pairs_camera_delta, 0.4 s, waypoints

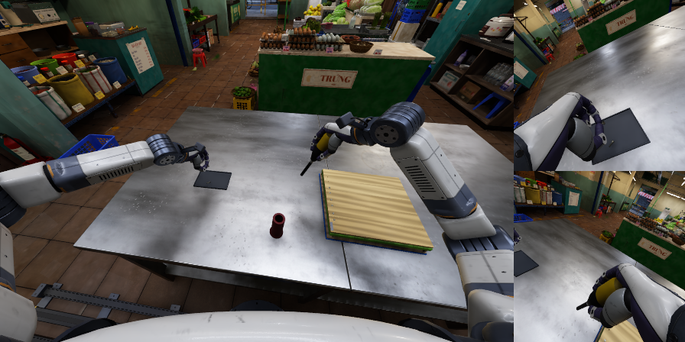R 196 -61 550, -31 60 74, -12 -79 59, 27, tips 15 24 124, 24 65 125, 6 67 125, -10 43 56, -22 42 51. L -205 -15 697, 24 65 72, -6 75 -65, 0, tips 18 -40 106, 20 -53 107, 7 -45 65, -10 -42 58, -21 -41 52. Base. Head 0 48. Camera 598, 0 -67 -74

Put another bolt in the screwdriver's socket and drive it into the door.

R: position x=-120 y=-36 z=-37 rotation rx=+2.7 ry=-6.7 rz=+19.5 grip=-15 thumb thumb_x=+3 thumb_y=+29 thumb_z=-10 index index_x=-2 index_y=-13 index_z=-4 middle middle_x=+0 middle_y=-12 middle_z=-4 ring ring_x=+0 ring_y=+0 ring_z=+0 little little_x=+1 little_y=-1 little_z=+1 | L: position x=+50 y=-27 z=-47 rotation rx=-4.8 ry=+24.4 rz=-9.1 grip=+1 thumb thumb_x=+1 thumb_y=-3 thumb_z=-1 index index_x=+0 index_y=+3 index_z=-2 middle middle_x=+0 middle_y=+0 middle_z=+0 ring ring_x=+0 ring_y=+0 ring_z=+0 little little_x=+1 little_y=+1 little_z=+1 | base forward=+0 left=+0 turn_left=+0.0
